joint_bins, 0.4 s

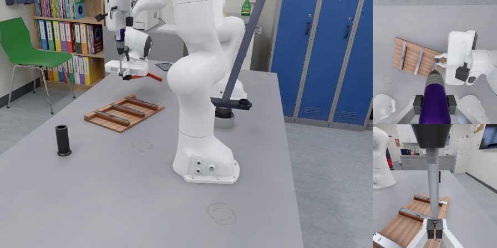R joints -36 34 47 138 87 60 17, 480 -87 145, 0 99 -10, 100 0 0, 2. L joints 20 11 29 107 -7 63 52, 475 -77 319, 1 1 -100, 0 -100 -1, 35. Camera -71 1325 632, 15 -89 -44, -98 -19 5

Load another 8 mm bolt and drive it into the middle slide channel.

127 137 126 125 126 136 123 52 128 128 128 126 128 131 127 0
